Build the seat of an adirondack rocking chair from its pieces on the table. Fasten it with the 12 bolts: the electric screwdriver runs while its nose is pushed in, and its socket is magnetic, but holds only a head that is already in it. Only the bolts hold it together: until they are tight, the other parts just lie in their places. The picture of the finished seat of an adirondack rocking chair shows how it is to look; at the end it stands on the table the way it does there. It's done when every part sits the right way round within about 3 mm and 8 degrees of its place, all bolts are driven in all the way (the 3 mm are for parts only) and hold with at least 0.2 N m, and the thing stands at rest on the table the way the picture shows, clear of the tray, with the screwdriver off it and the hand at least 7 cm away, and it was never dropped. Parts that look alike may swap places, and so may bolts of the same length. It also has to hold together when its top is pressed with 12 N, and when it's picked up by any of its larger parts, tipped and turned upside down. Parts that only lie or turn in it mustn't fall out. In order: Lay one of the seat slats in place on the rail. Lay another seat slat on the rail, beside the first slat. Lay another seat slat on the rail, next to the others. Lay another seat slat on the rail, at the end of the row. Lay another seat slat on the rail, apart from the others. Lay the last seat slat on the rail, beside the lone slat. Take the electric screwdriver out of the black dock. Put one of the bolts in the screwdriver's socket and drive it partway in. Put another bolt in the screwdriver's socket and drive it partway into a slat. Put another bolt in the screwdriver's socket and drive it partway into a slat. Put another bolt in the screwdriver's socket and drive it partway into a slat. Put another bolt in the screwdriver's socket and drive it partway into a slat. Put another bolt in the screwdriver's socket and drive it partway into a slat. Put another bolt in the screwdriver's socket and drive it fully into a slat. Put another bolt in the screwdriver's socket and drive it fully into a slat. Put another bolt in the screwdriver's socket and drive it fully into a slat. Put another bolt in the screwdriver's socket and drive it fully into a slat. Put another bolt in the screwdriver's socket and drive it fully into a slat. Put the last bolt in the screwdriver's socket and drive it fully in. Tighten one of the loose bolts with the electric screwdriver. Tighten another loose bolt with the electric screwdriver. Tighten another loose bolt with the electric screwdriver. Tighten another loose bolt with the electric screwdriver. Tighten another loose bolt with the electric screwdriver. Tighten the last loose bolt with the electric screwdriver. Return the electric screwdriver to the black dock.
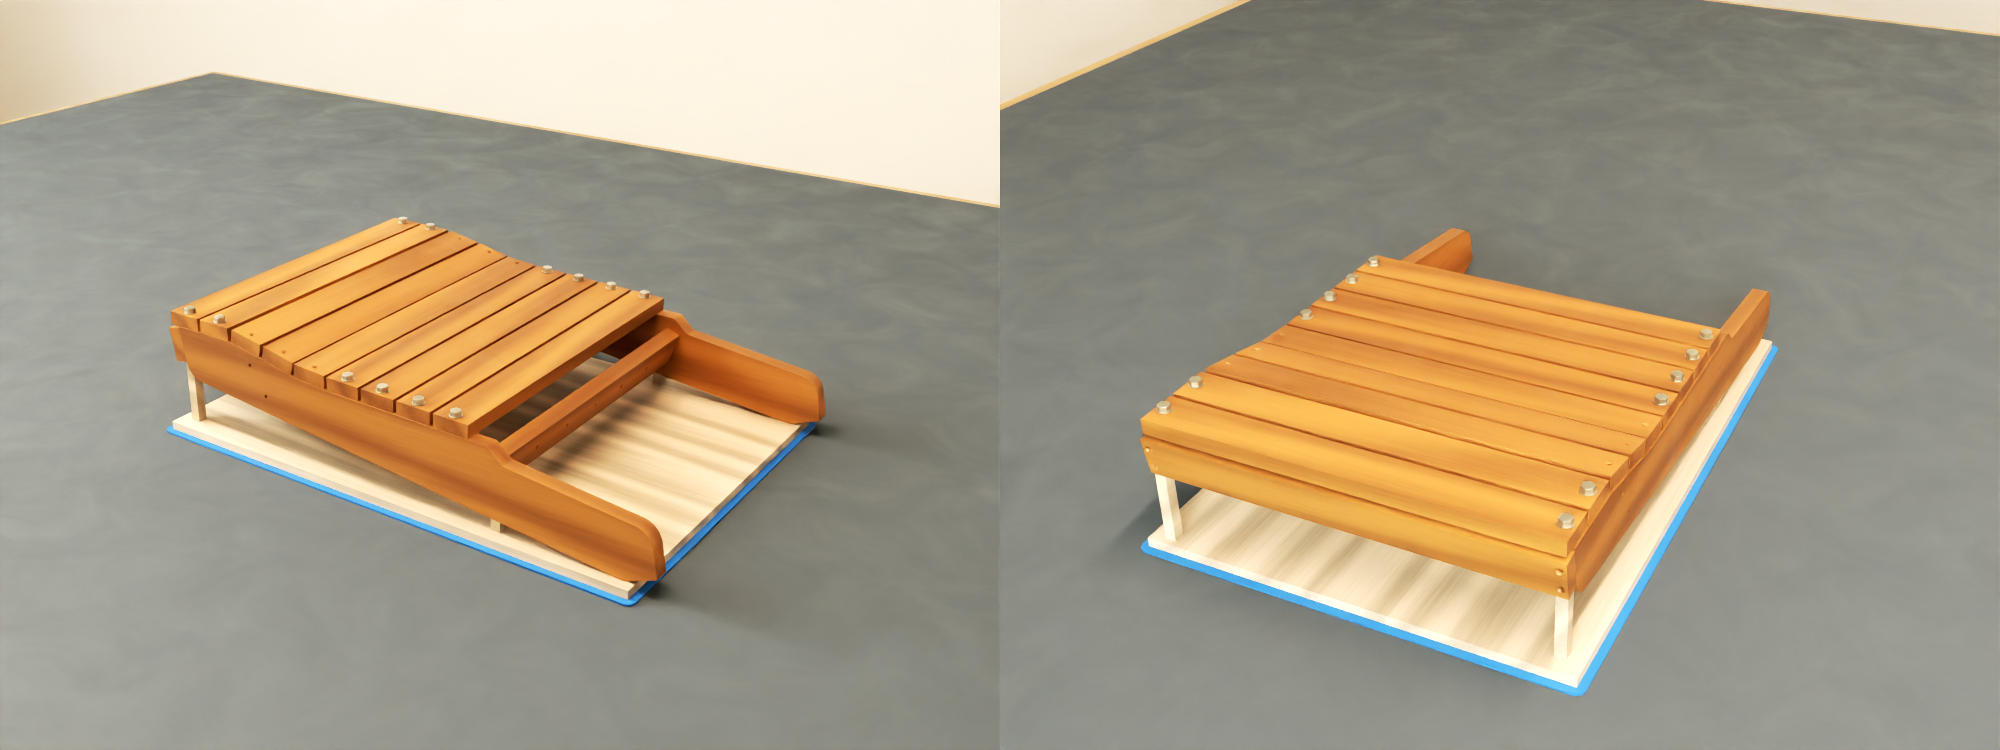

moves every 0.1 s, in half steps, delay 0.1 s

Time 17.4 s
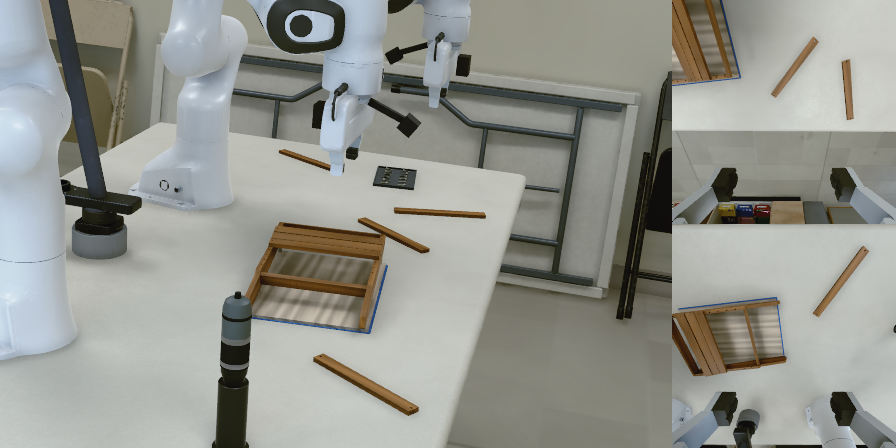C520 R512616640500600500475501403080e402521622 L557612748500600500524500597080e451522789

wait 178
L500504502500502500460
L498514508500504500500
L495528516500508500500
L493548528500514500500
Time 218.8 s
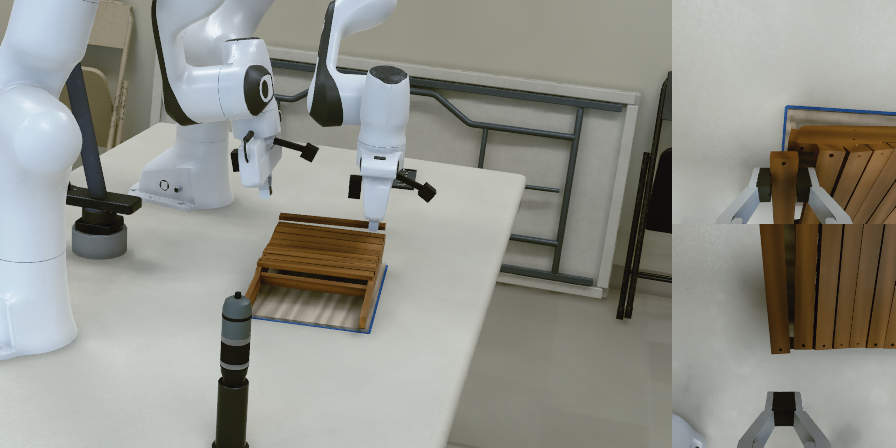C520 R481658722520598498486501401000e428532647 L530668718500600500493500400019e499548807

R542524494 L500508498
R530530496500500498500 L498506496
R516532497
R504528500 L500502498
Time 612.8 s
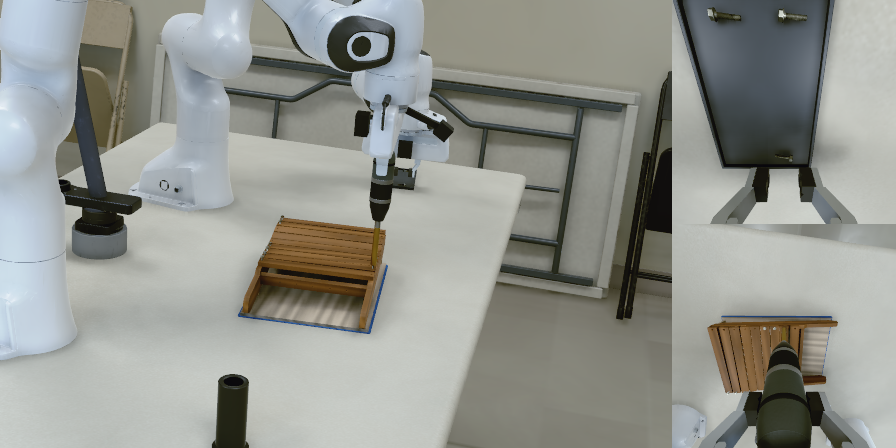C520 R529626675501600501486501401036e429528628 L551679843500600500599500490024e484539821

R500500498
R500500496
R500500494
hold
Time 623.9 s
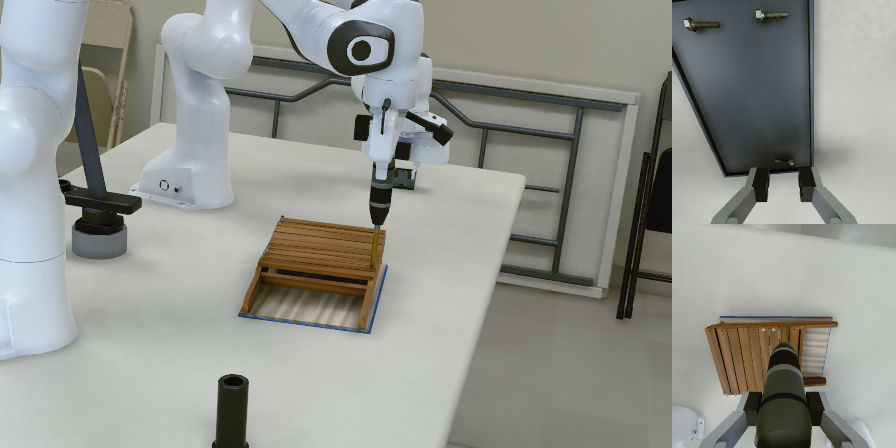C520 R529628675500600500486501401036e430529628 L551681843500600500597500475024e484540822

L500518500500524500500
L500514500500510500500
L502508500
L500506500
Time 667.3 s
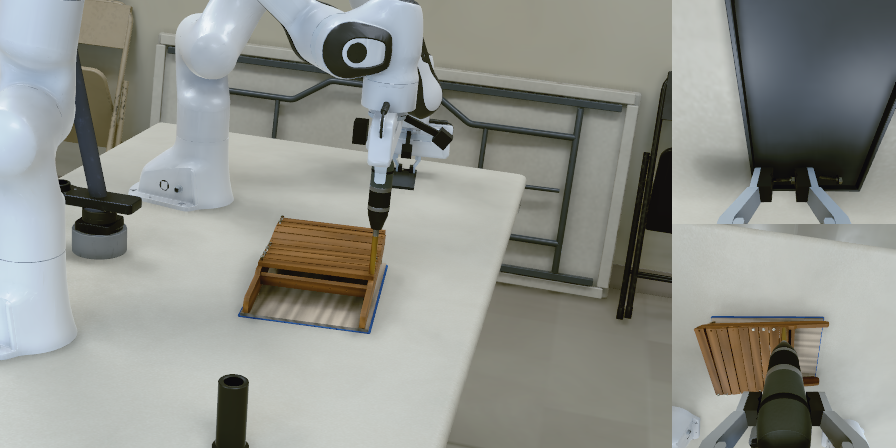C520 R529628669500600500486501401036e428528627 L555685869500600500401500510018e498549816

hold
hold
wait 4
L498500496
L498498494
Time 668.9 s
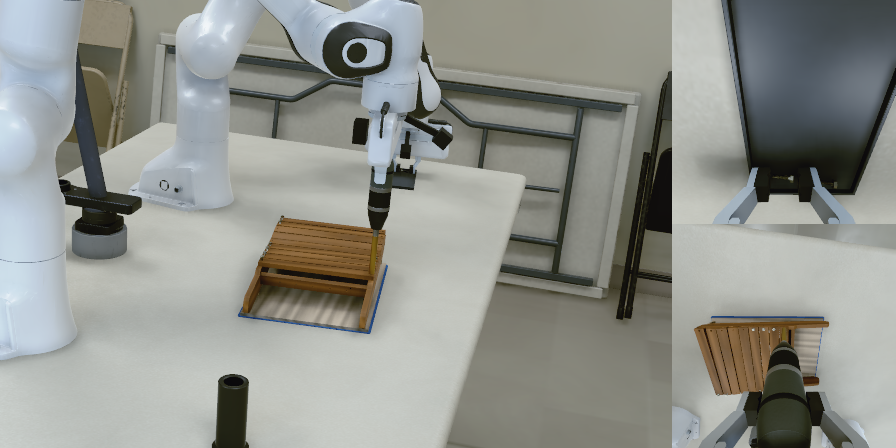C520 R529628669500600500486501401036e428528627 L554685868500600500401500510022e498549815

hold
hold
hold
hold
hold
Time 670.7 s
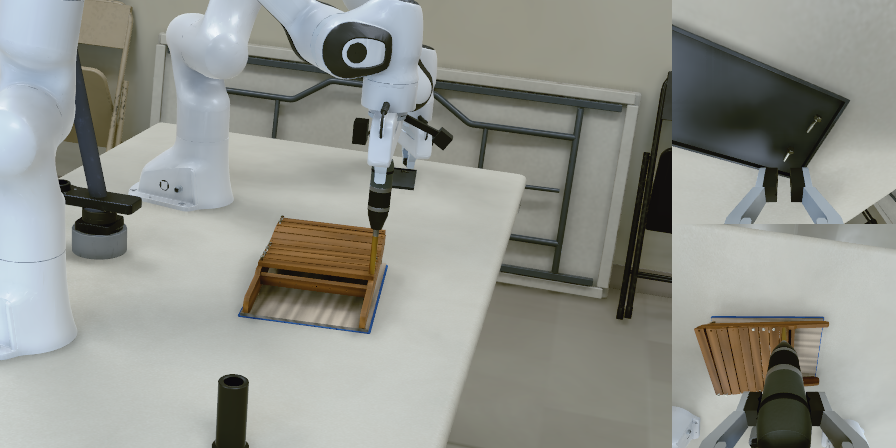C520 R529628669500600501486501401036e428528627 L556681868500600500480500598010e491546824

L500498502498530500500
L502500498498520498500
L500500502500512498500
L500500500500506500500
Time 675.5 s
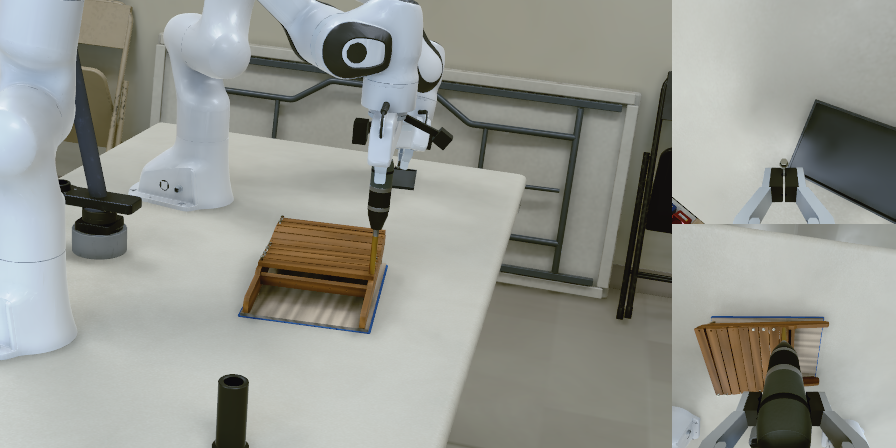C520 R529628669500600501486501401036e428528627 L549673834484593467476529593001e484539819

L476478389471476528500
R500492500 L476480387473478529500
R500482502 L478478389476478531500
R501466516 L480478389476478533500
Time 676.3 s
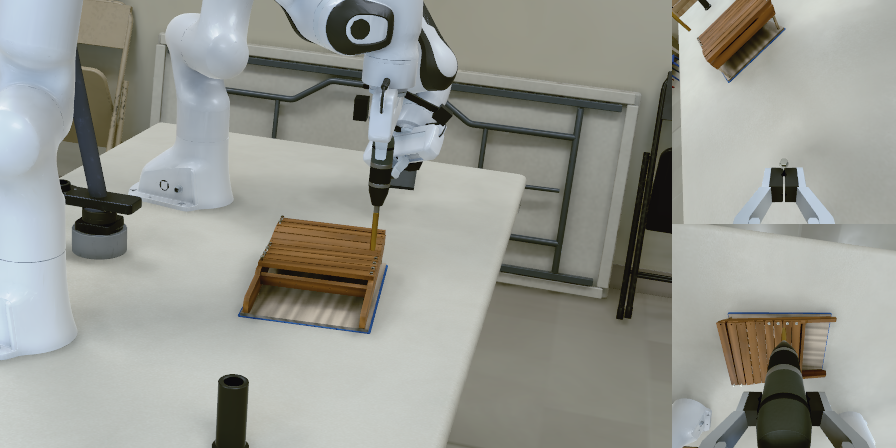C520 R528619679501600501486501401036e427527628 L540664787465562430433536565001e484537813

R501466600 L476480393478484537500
R499464600 L476480393478486537500
R497466600 L474480393478488539500
R499468600e537526524 L477480395478490539500
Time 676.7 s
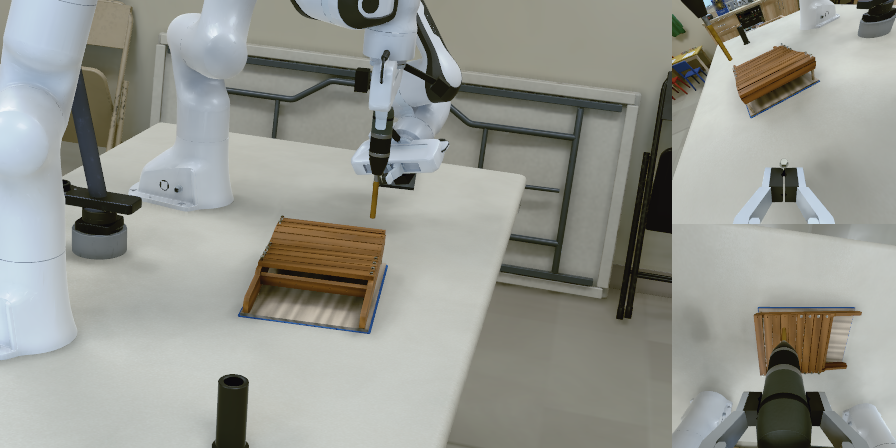C520 R528612701500600500486500401036e432530633 L534660764459539417418524552001e488539811

R501470600 L481478395480492539500
R503470594 L483480407482494535500
R501470592 L486484423483496529500
R500474580 L491488444489496521500
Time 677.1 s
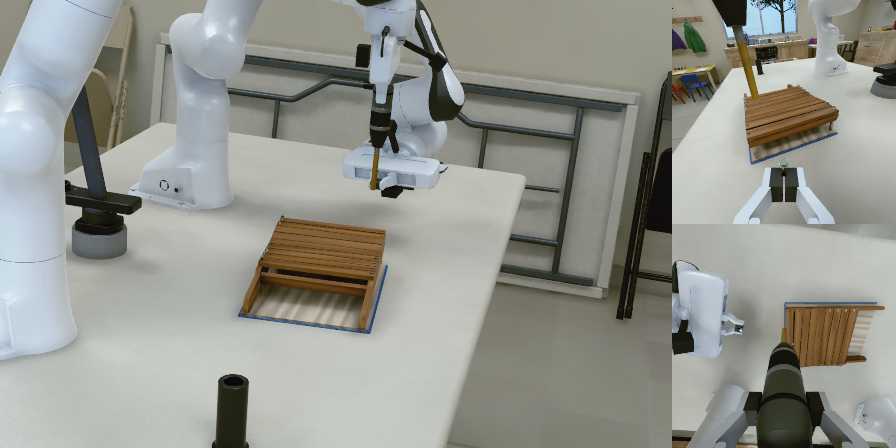C520 R529606722500600500486500401036e440537640 L530655743456516411411506545001e494543809

R499480564 L492494464493498514500
R500492542 L493498478494498508500
R501504524 L495500486
R501510510 L498498492498500502500
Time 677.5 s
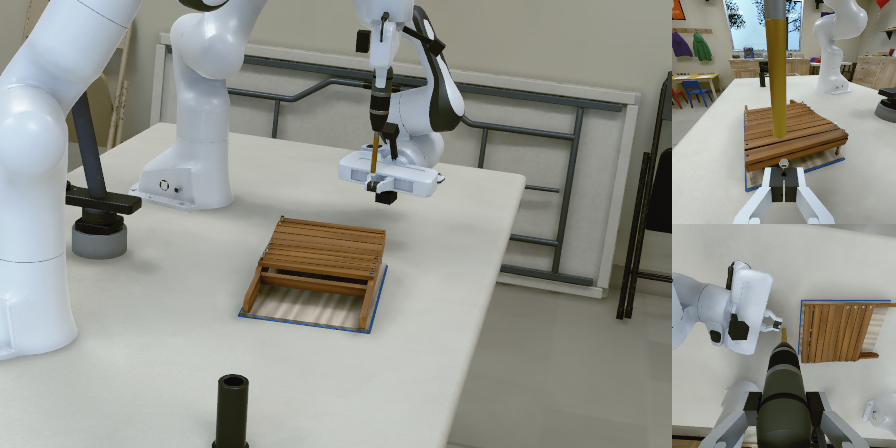C520 R529603734500600500486500401036e445543647 L528654735456507410410500544001e497546809

R500508502 L500500498500500502500
R498504502 L500500500
hold
R500498500
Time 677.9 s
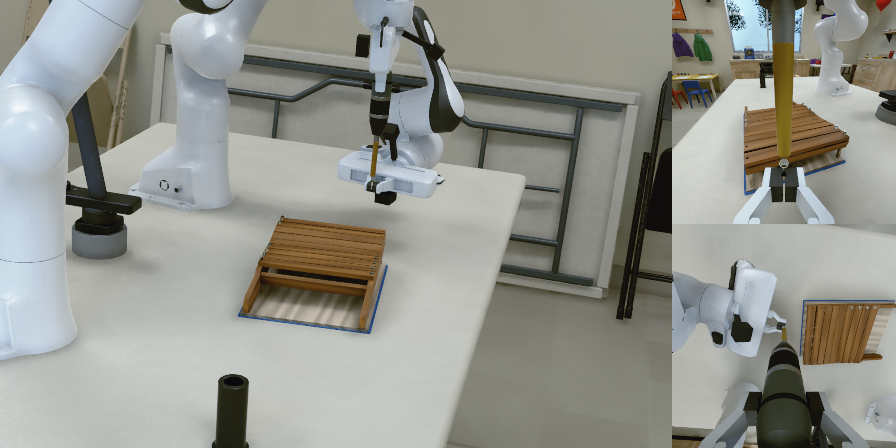C520 R529605735500600501487501401036e446544648 L528654735457507410410500544001e497546809

hold
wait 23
L500500500500500500509
L500496500
L500492500
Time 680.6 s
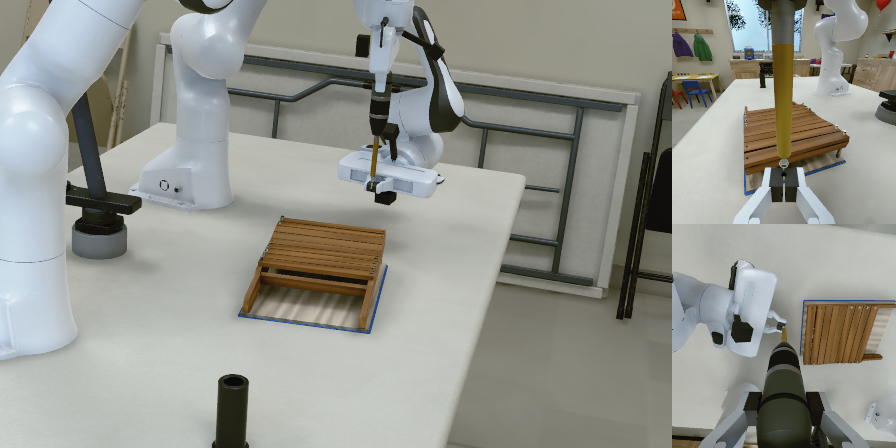C520 R529605735500600501487501401036e446544648 L528654735456507410410500544002e497546809

L500492500500500500509
L500492500
L500492500
L500492500
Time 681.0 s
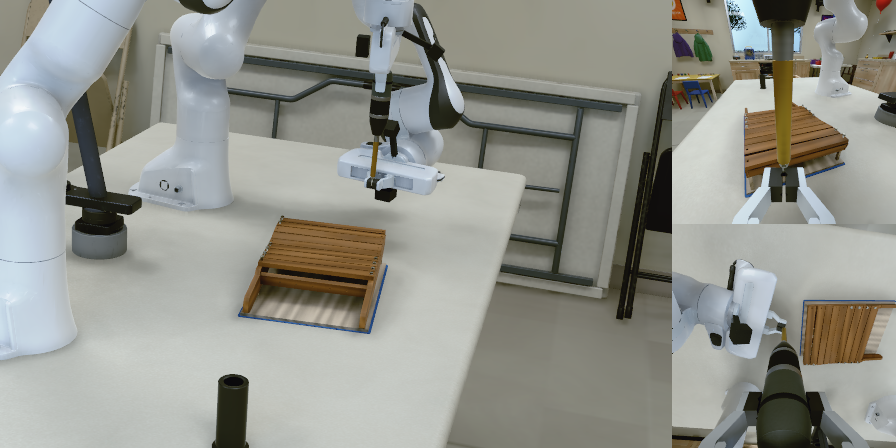C520 R529605735500600501487501401036e446544648 L528652735457507410410500544002e496545808

L500492500
L500492500
L500490500
L500488500
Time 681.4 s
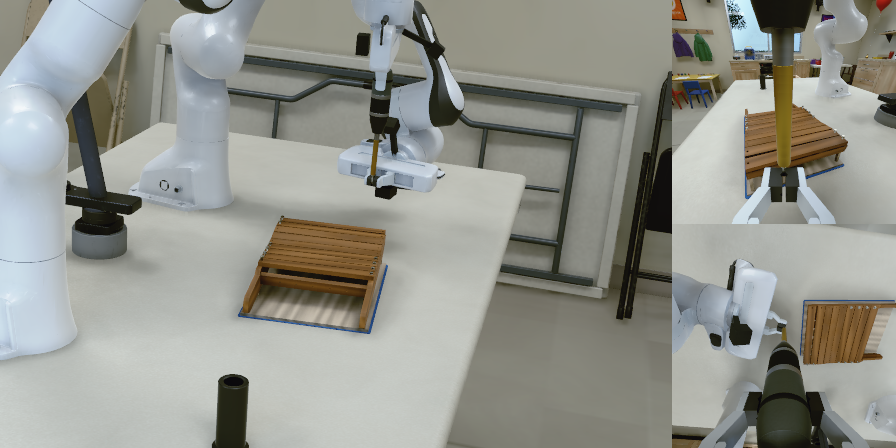C520 R529604735500600501487501401036e446544648 L528651735457507410410499543002e495544808

L500490500500500500509
hold
L500500498
L500504500
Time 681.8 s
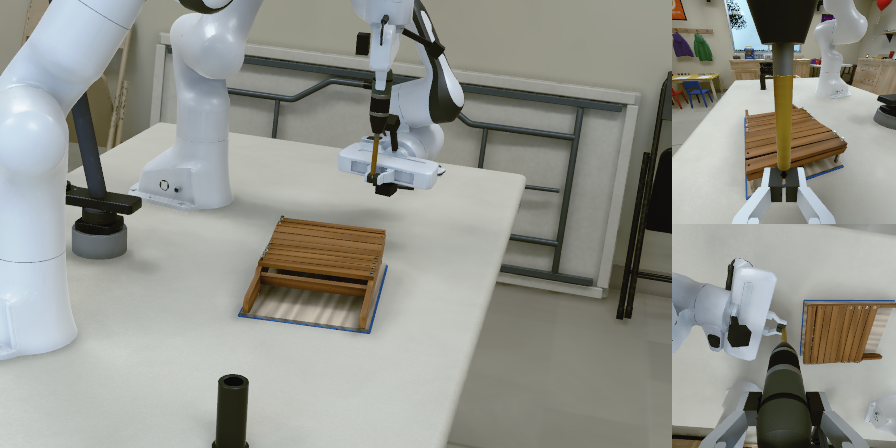C520 R529604735500600501487501401036e446544648 L528650735457507410410499543003e494543808

L498504500
L500502500
L500500500
hold
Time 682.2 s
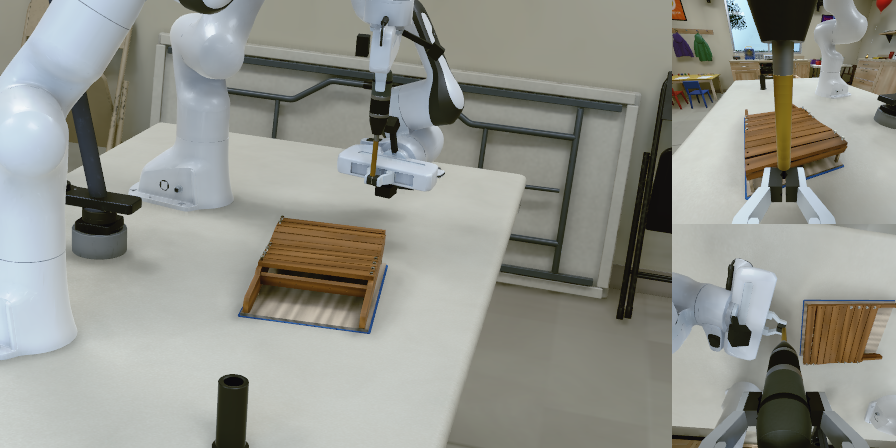C520 R529605735500600501487501401036e446544648 L528651735457507410410499543003e495544808

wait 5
L500500500500500500514
L500500500500500500511
hold
hold
hold
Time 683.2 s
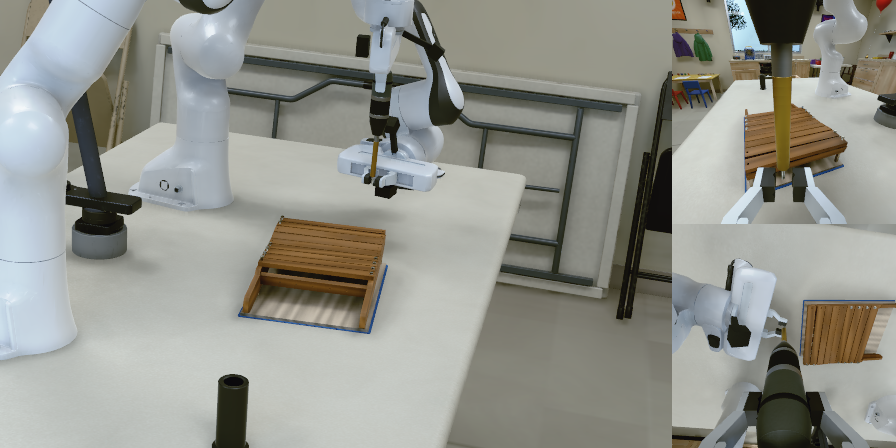C520 R529605735500600501486501401036e446544648 L528651735457507410410499544014e495544808

hold
hold
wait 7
R498496494 L502500506
R493494482 L509500518500500500511
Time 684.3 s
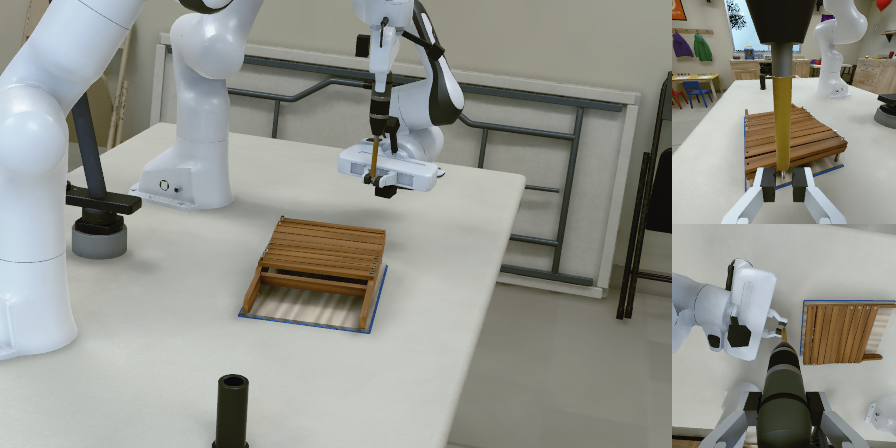C520 R529605735500600501487501401036e446544648 L528651735457507410410499543014e495544808

R496500462 L516504539502500500500
R505514442 L521508561506500498500
R518526423 L518512579516500495500
R526530415 L517518593528500495500e473480513
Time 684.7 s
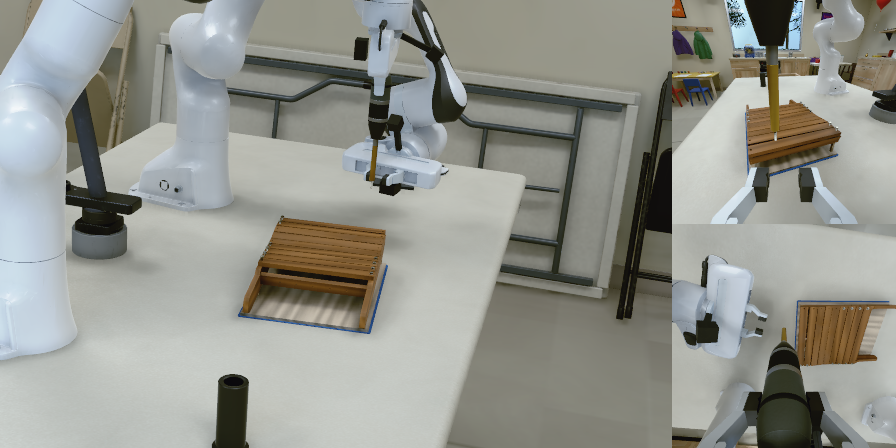C520 R528606728501600501487501401036e443540643 L531652743457509410410499543025e495544810

R526528421 L513522599534498492500
R521526437 L509524604536498492500
R512520461 L509526604536498492500
R505516482 L512528606538498490500
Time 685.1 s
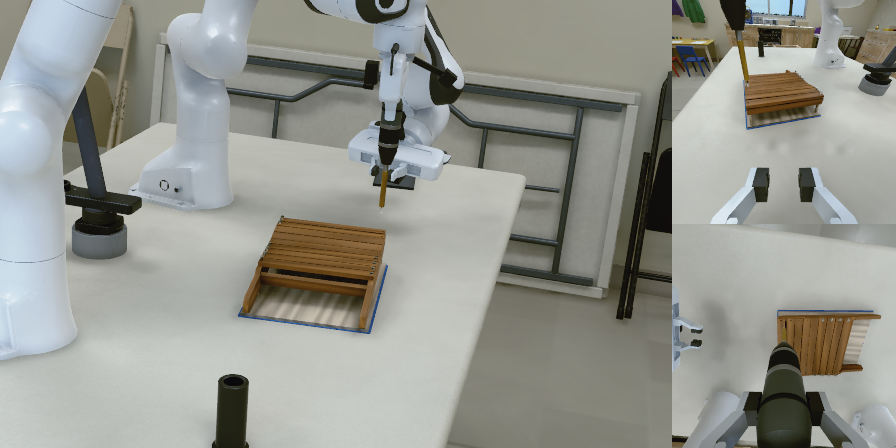C520 R533613711501600501487501401036e441537637 L534656764459531414409494541025e489540812

R500514494 L512526606538498490500
R500510500 L512522608538498490500
R500504502 L510524608536496490500
L510524608536496490500
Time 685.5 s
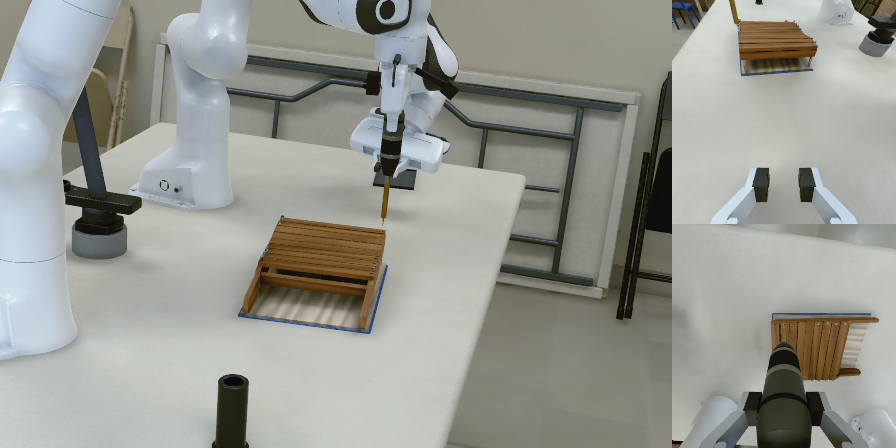C520 R534617709501600501486501401036e441537636 L537661787464555425408490537025e484536812

R500498500 L510526606538496490500
L511526604537494488500
L510526606537494488500
L510524608535494488500
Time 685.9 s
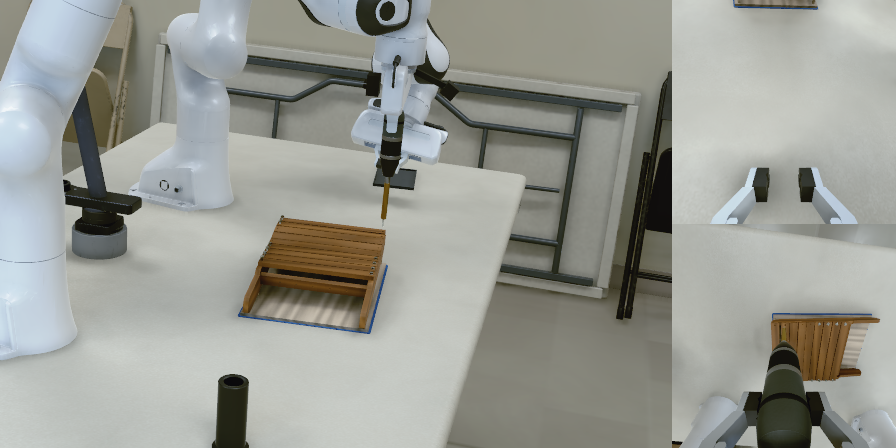C520 R534617709501600501486501401036e442537636 L539667811472576441405488530025e482535813

L512522606535494488500
L512522606537494488500
L514524605537494486500e503508518
L514528607535492486500
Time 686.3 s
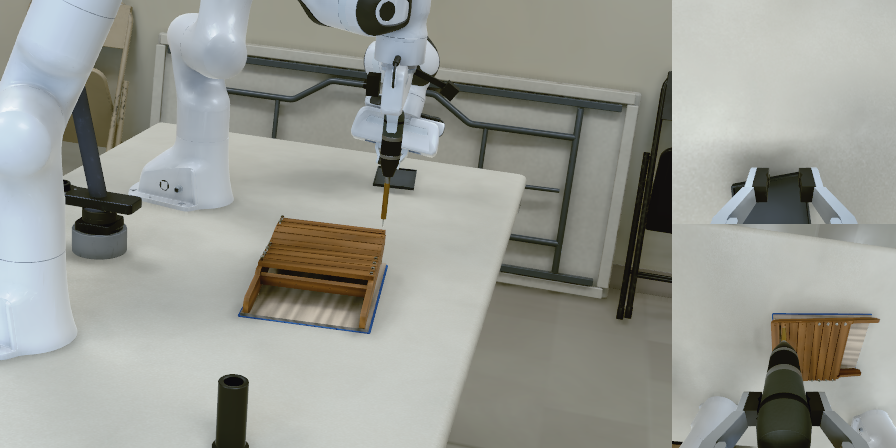C520 R534617709501600501486501401036e442537636 L541671834481590461403490522025e482536815

L512528606533492486500
L511524602533494486500
L511520588531494486500
L510516570525494489500
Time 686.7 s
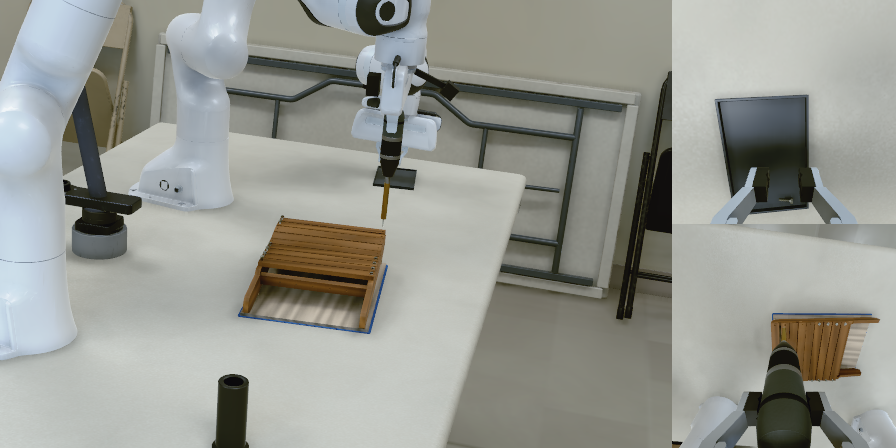C520 R534617709501600501486501401036e442537636 L544677857492598483401495515025e484539820

L507512550520496491500
L504508534514498493500
L501506520
L501504512504498498500
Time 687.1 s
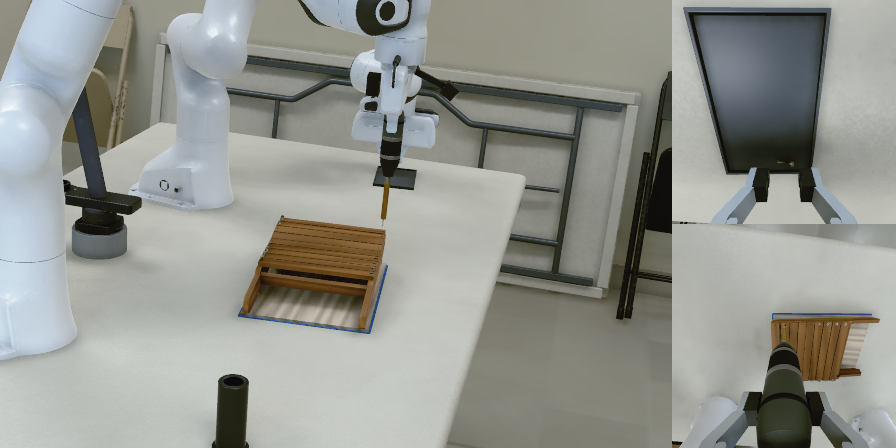C520 R534617709501600501486501401036e442537636 L546679869499600497401500511025e487542822

L500502508
L500500502502500500500
hold
hold
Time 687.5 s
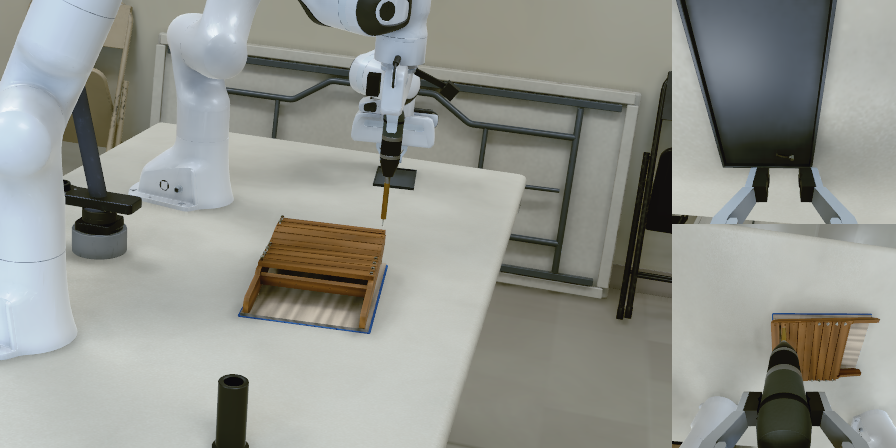C520 R534617709501600501486501401036e442537636 L546680871500600499401500510025e487542822

hold
hold
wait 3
R498502500
R498510498
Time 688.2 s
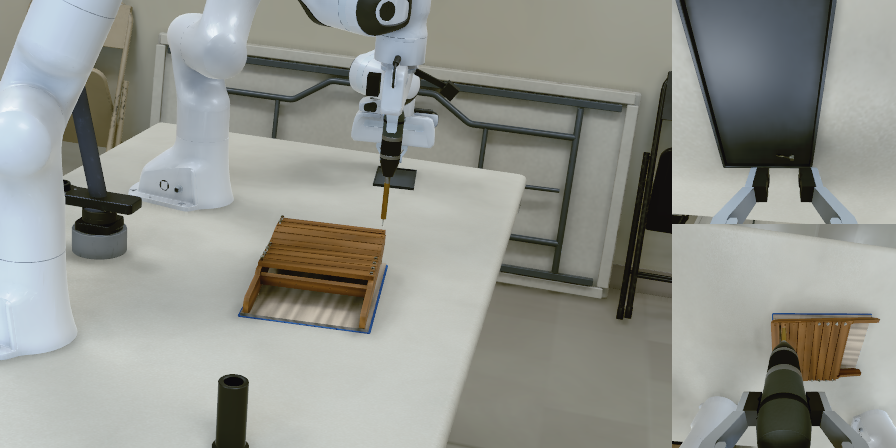C520 R534617709501600501486501401036e442537636 L546679871500600500401500510025e487542822

R496514498
R496514498
R496510500
R498506500
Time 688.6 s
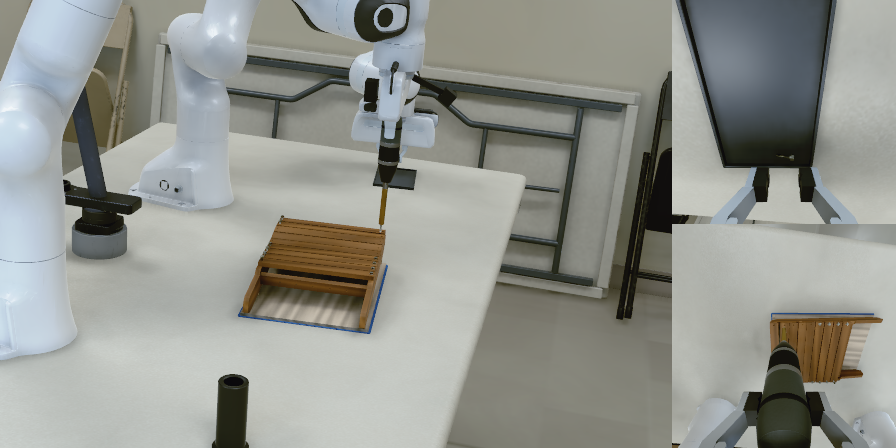C520 R533620709501600501486501401036e442537636 L546679871500600499401500510025e487542822

R500504500
R500504498
hold
R500500500
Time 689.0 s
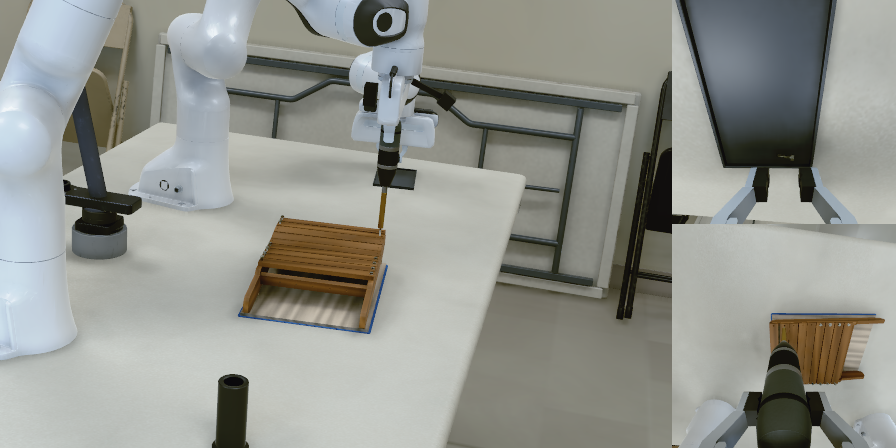C520 R533621708501600501487501401036e442537636 L546679871500600499401500510025e487542822

hold
hold
hold
hold
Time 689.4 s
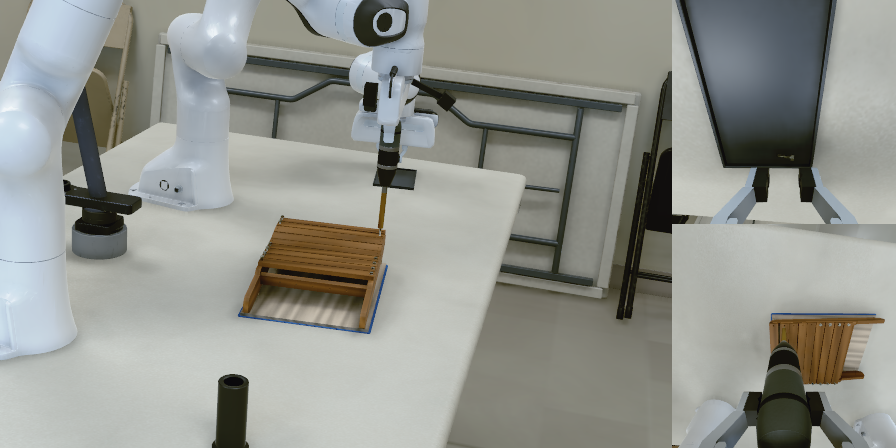C520 R533621708500600501486501401036e442537636 L546679871500600500401500510025e487542822

hold
R500498500
R500494498
R502492498
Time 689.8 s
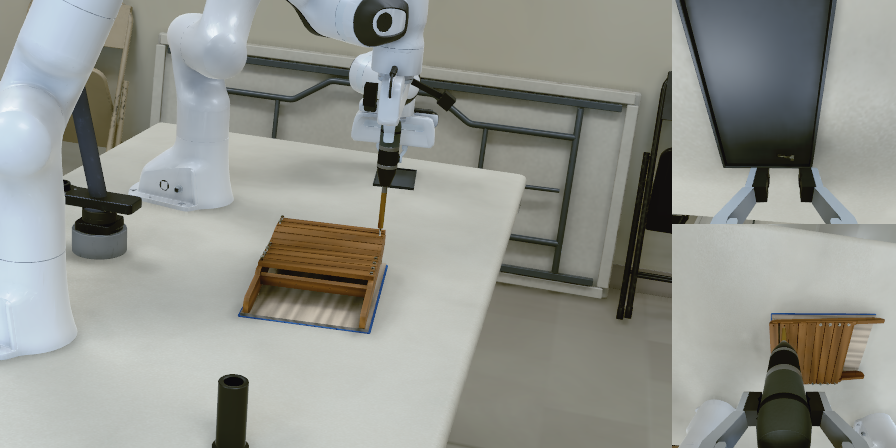C520 R533621708500600501486501401036e442537636 L546679871500600500401500510025e487542822

R504492498
R504498500
R504502500
R504504500
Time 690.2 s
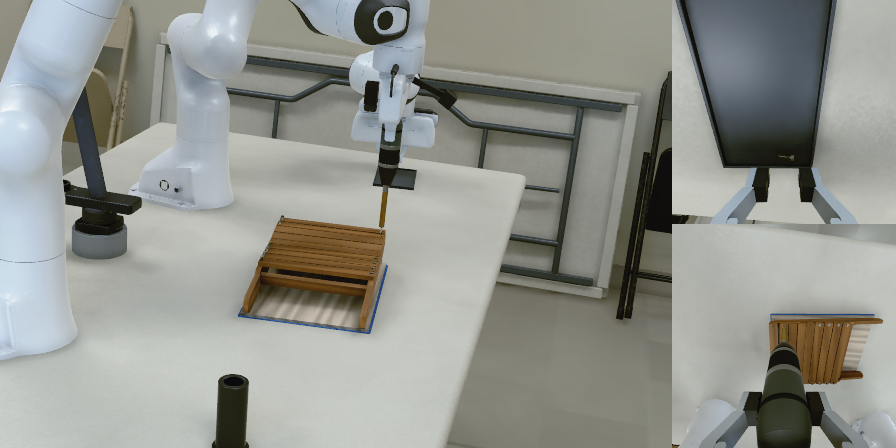C520 R534621708500600501486501401036e442537636 L546679871500600500401500510025e487542822

R502502500
hold
R500498500
hold
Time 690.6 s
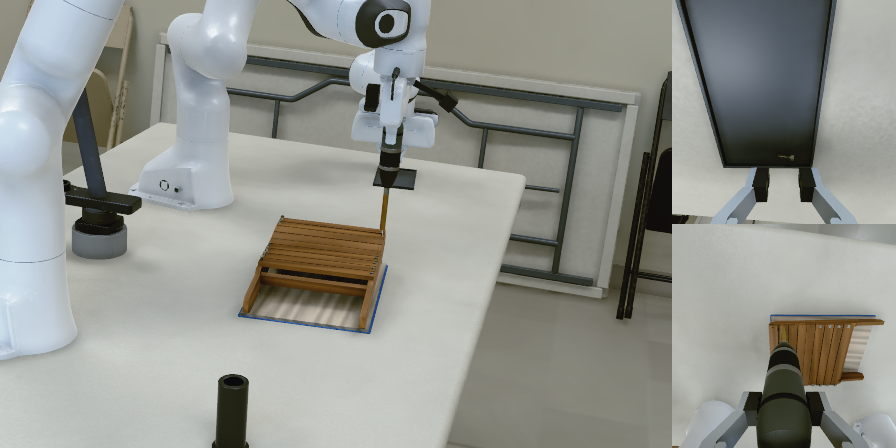C520 R534622708500600501486501401036e443538636 L546679871500600500401500510025e487542822

hold
hold
hold
hold
R500500500
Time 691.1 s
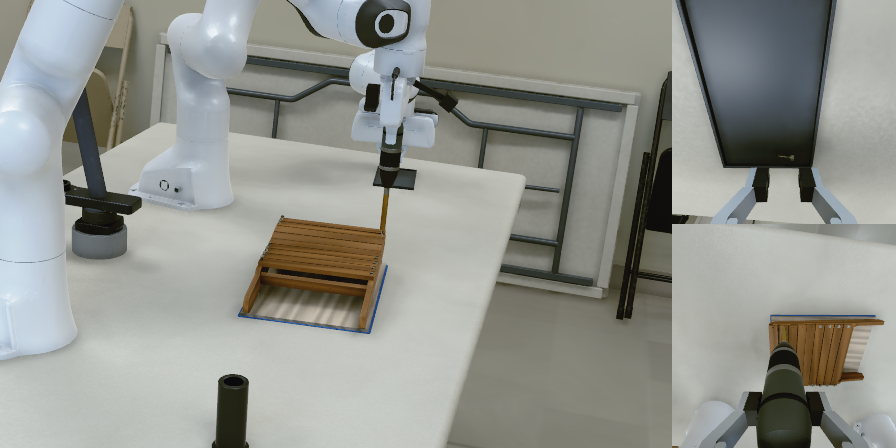C520 R534622708501600501486501401036e443537636 L546679871500600499401500510025e487542822

R500502500
R500504502
R500504502
R500504500
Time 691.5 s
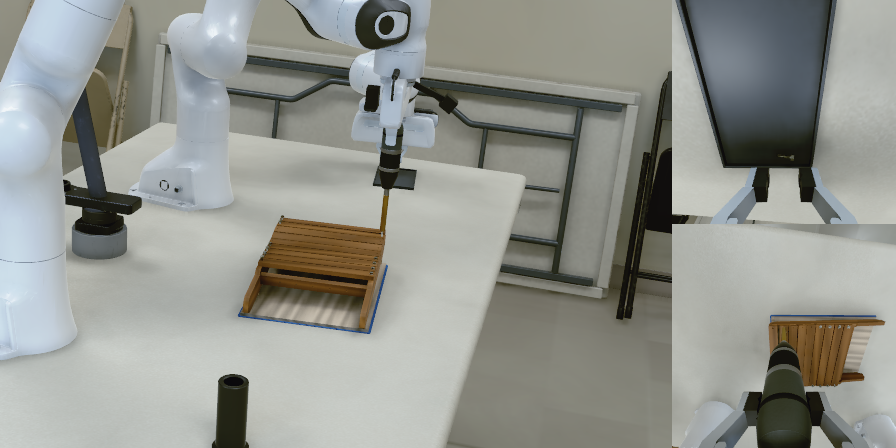C520 R534623708500600501486501401036e443538637 L546679871500600500401500510025e487542822

R500502498
R500502500
hold
hold
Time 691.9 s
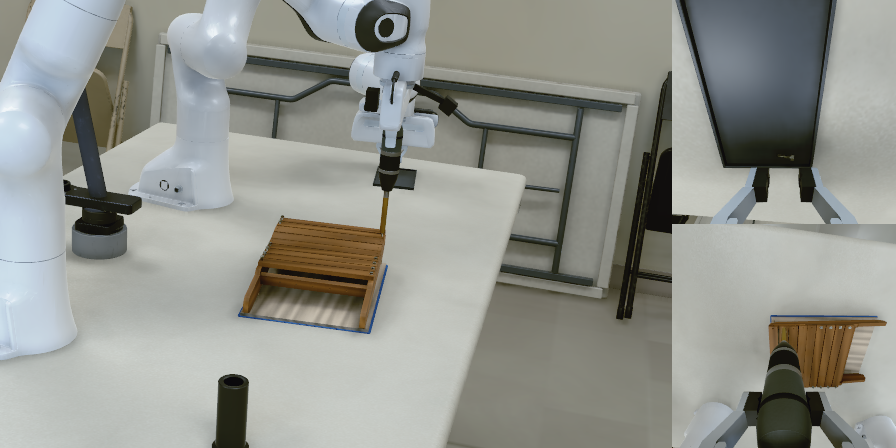C520 R534624708501600501486501401036e443538637 L546679871500600500401500510025e487542822

hold
hold
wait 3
R500498504
hold
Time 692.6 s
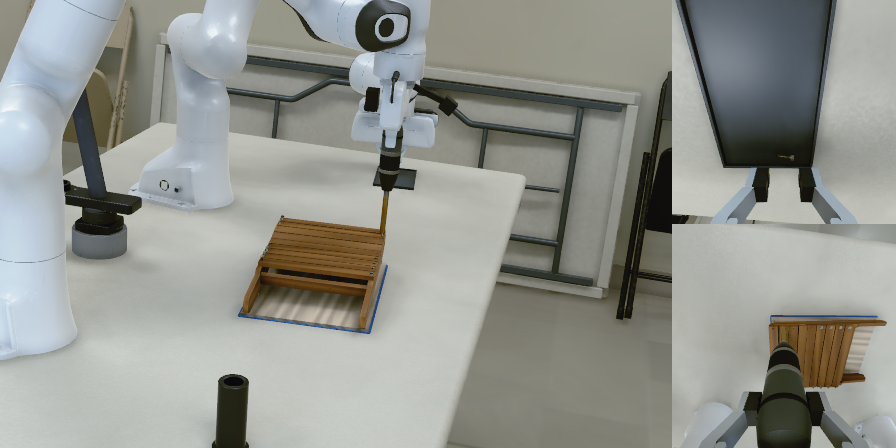C520 R534624708500600501486501401036e443538637 L546679871500600500401500510025e487542822

R500500506
hold
hold
R500498498
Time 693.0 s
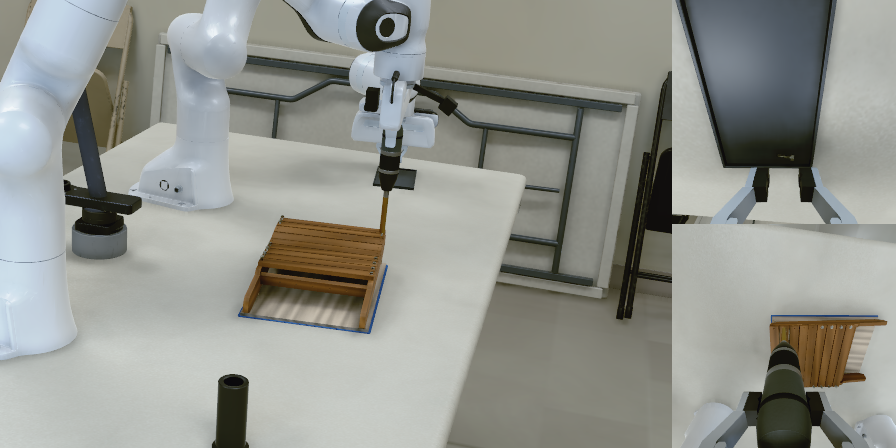C520 R534624709500600500486500401036e444538637 L546679871500600500401500510025e487542822

hold
R500498498
R500498498
hold
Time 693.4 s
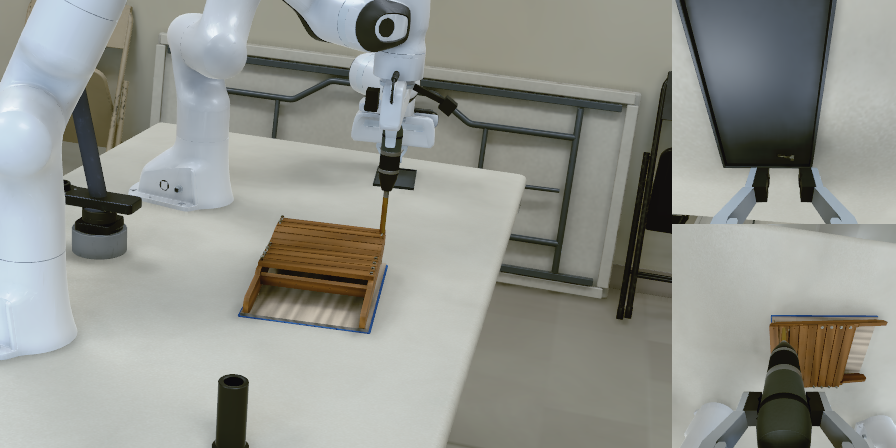C520 R534624709500600500487500401036e443538637 L546679871500600499401500510025e487542822

hold
hold
hold
hold
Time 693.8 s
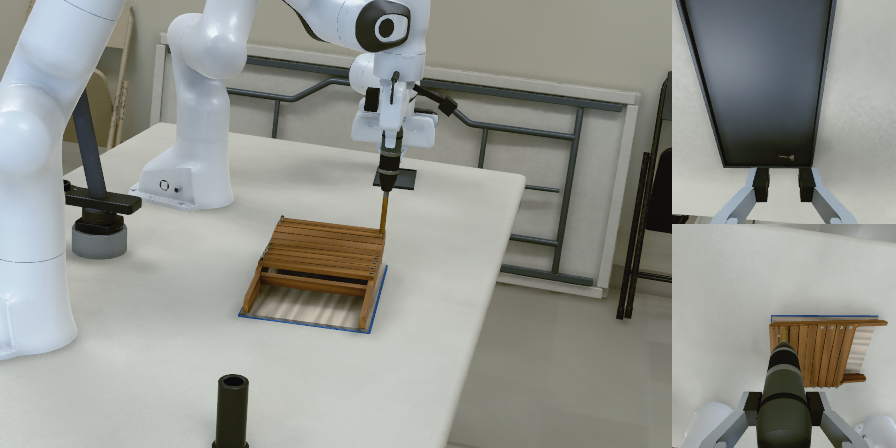C520 R534624709500600501486501401036e443538637 L546679871500600499401500510025e487542822

R500500500
R500504502
R500506502
R500510500
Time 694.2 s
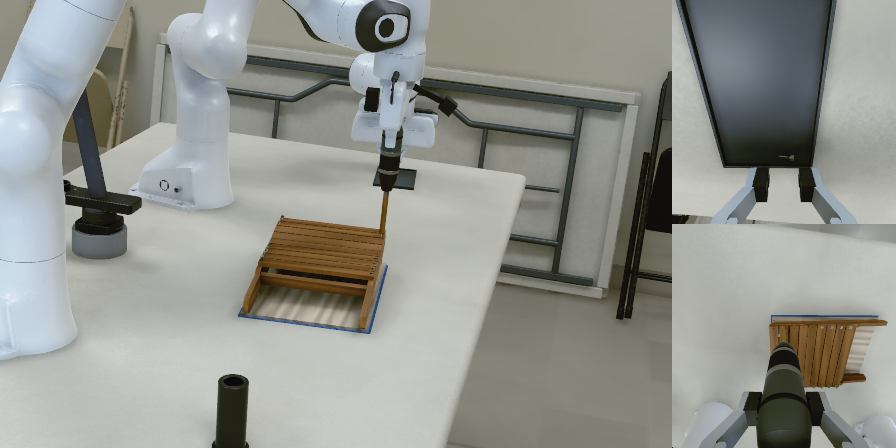C520 R534624709500600500486501401036e443538637 L546679871500600500401500510025e487542822

hold
hold
hold
hold
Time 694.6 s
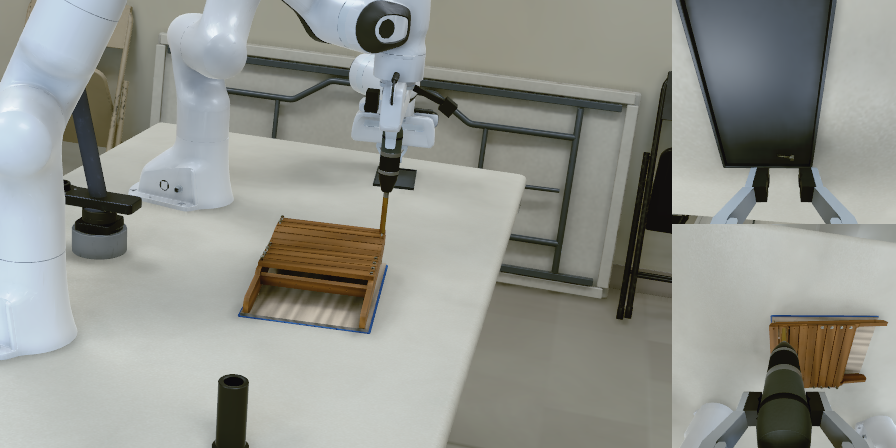C520 R534624709500600500487500401036e444538637 L546679871500600500401500510025e487542822

hold
hold
hold
hold
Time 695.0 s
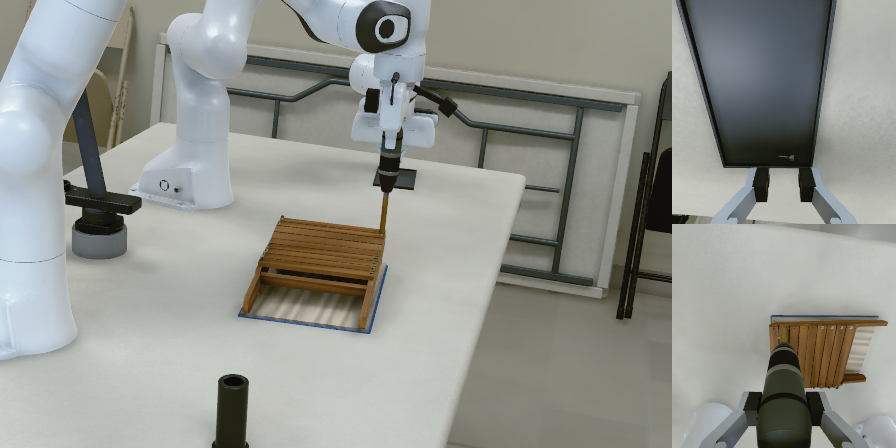C520 R534624709500600500487500401036e444538637 L546679871500600500401500510025e487542822

hold
hold
hold
hold
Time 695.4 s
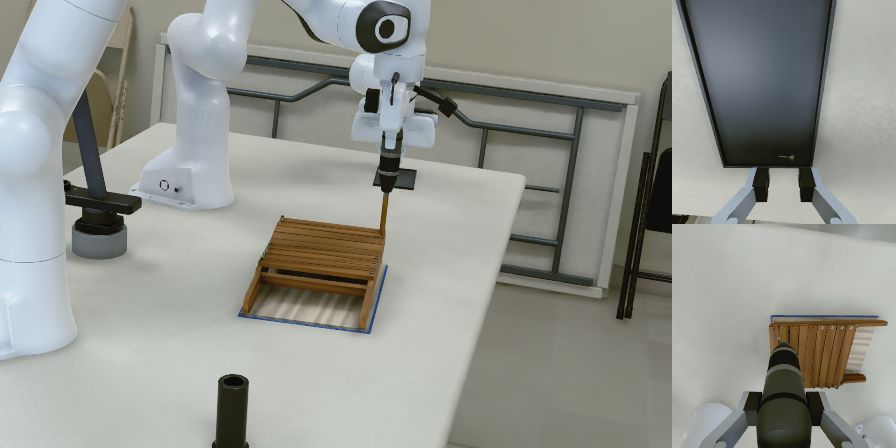C520 R534624709500600500487500401036e444538637 L546679871500600500401500510025e487542822

hold
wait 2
R500504500
R500502500
R500502500
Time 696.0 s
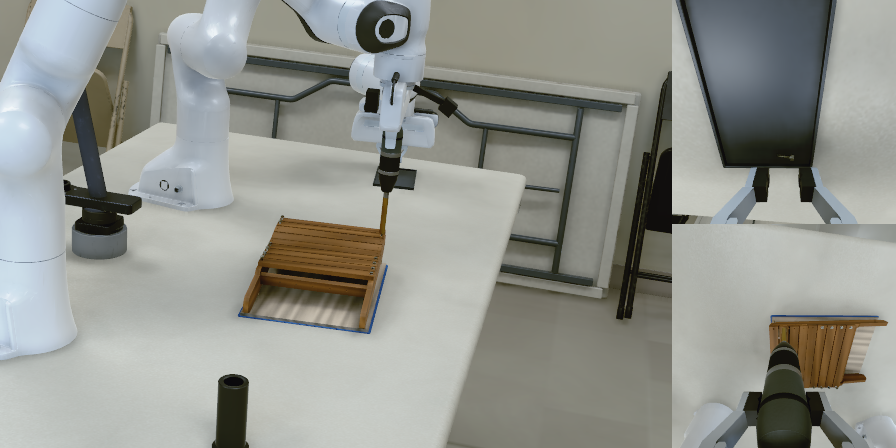C520 R534624709500600500487500401036e444538637 L546679871500600500401500510025e487542822

hold
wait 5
R500508500
R500510500
hold
